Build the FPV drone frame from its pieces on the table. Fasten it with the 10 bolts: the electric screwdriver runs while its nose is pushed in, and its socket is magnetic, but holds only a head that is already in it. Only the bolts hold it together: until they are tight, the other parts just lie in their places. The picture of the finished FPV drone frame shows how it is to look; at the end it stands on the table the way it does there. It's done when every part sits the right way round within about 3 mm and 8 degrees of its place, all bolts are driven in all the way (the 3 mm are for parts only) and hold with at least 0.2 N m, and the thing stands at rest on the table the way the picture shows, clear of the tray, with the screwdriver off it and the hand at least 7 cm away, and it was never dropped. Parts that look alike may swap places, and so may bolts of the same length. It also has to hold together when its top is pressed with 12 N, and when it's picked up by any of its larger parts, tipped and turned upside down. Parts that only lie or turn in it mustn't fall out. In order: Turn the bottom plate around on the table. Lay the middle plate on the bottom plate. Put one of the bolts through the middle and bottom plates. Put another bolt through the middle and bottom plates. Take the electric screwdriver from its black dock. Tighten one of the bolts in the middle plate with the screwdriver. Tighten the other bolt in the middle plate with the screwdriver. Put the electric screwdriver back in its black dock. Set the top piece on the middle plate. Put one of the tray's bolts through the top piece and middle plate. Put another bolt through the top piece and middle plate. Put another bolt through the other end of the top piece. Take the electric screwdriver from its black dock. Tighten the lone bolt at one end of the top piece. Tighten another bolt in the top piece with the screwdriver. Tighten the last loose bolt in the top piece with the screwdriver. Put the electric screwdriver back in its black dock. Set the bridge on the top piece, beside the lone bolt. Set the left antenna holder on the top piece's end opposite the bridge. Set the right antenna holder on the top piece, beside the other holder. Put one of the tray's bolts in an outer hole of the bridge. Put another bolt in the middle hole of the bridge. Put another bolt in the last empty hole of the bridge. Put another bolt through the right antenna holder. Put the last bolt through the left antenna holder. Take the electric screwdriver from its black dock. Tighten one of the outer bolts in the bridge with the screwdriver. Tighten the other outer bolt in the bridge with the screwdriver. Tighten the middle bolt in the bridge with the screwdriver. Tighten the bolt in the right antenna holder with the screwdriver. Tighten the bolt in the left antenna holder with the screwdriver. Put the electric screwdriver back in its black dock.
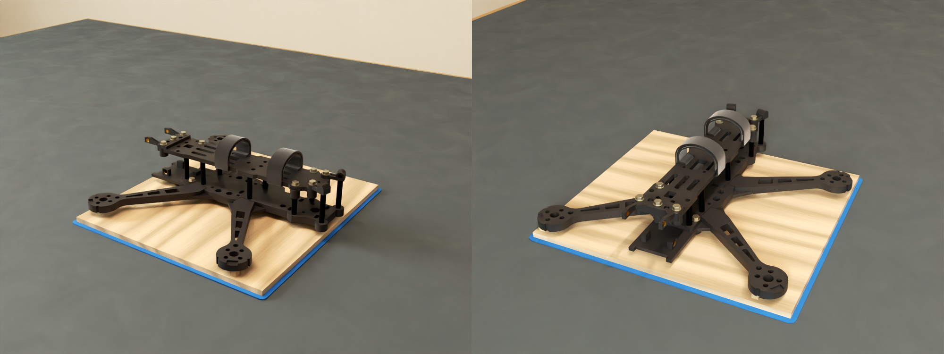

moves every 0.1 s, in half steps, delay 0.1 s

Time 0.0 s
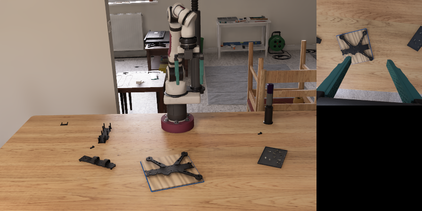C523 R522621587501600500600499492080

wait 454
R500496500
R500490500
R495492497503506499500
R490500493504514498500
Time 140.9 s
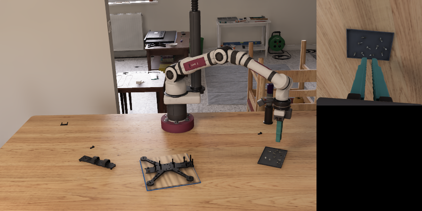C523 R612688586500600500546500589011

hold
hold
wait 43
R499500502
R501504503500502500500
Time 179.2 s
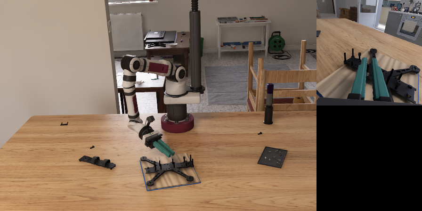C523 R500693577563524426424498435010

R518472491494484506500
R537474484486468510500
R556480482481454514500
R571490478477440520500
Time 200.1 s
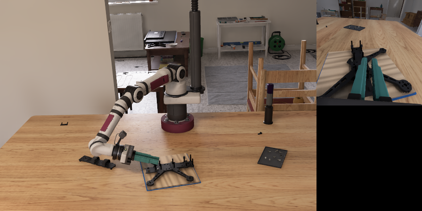C523 R487694566596526493492503400010

hold
hold
hold
hold
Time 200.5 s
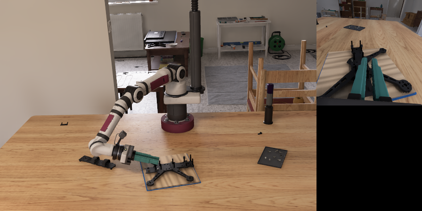C523 R487694566596526493492503400010

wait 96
R500496500
R500488500
R500476500
R506462499500498500500
R514450497499494502500
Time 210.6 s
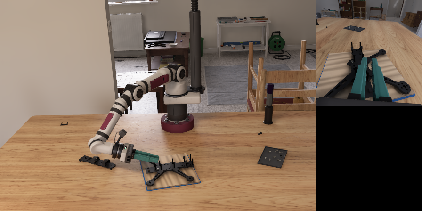C523 R487691566596526493492503400010

R532446495496488507500
R552450491491478510503
R576462491485468514500
R592474492480462518500
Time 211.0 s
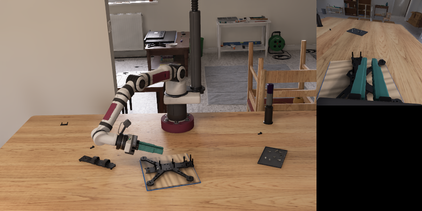C523 R496680564595532502503498400013

R600480495479458520500
R605482498479456517504
R606484504479456517500
R604484507477456516500
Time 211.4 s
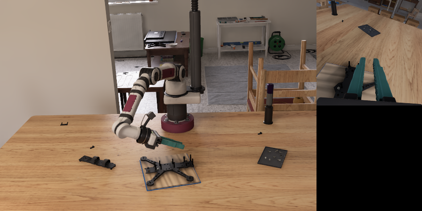C523 R517675563585547525535486407017

R603484512477456513500
R603484516475456512504
R604486522476454510500
R602486528476454510500
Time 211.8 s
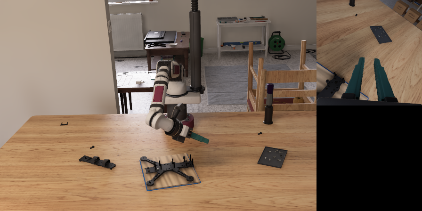C523 R539672566568561540564477427021

R599484533477456509500
R598484537477456506504
R596484543477454506500
R594482547478454504500
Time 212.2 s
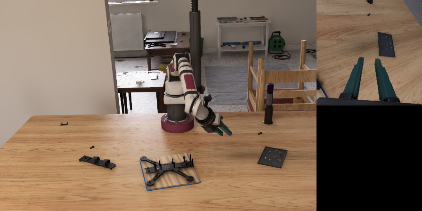C523 R561669573548573549586472457025

R591482552479454503500
R588484555477454502504
R585484560477454502500
R582484565480454501500
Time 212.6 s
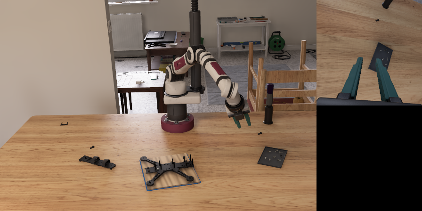C523 R578666583531581549595470489029

R579484568481454499500
R577484572479454498504
R574482576481452497500
R569482580481454497500
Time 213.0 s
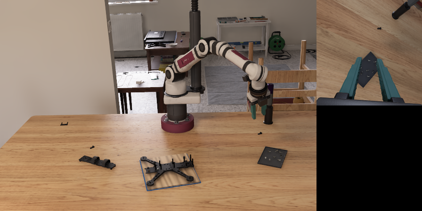C523 R597662600512590542591473532033

R564484584482454495500
R559484588483454496504
R554484587483452496500
R550484590485452494500
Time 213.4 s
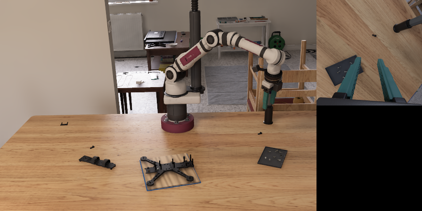C523 R611658618501595531574478564037

R547484592485454494500
R544484595485454494504
R539484596486452493500
R532484599487452491500
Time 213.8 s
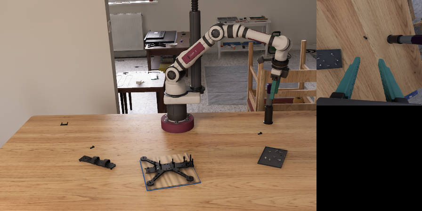C523 R619655635496598520550485585041

R528484601487454491500
R525486602487454494504
R520490598487456494500
R514496589490460493500
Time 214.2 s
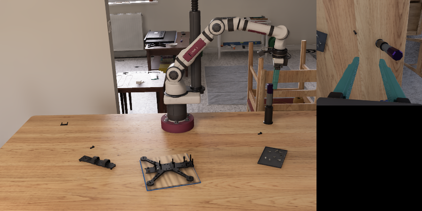C523 R626652659496600506512495599045

R510502572494468494500
R505508549496478495500
R503512528498488496500
R501512513501494498500
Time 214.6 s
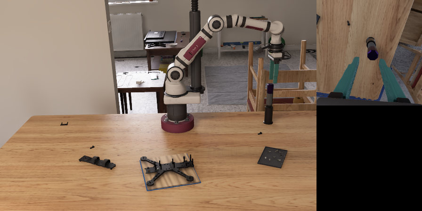C523 R628653673500600500491500600045

hold
R501502498500500500500
hold
R500500500
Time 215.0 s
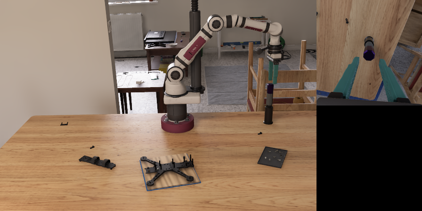C523 R628654674500600500489500599045

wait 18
R500504500
R497512501
R494524498502498501500
R492536497
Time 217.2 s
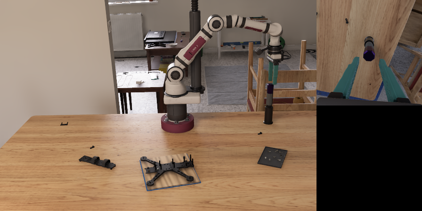C523 R628656674500600500489500599045

R492546497
R491552499
R494552498
R497550501
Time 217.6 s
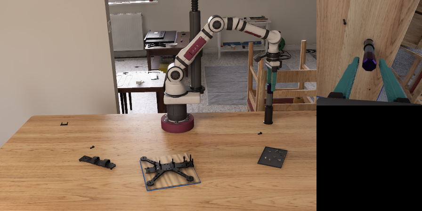C523 R626665673500600501489499599045

R500548500498500499500
R500548500
R500546500
R500542500
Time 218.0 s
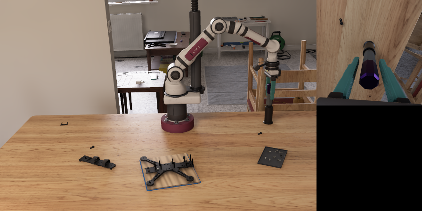C523 R626675673500600500489500599045

R498534499
R500522500500500500460
R500512500500500500460
R500504500500500500460
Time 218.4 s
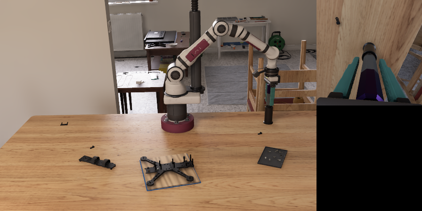C523 R626683673500600500489500599035

R500500500500500500472
hold
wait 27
R500494500
R500486500
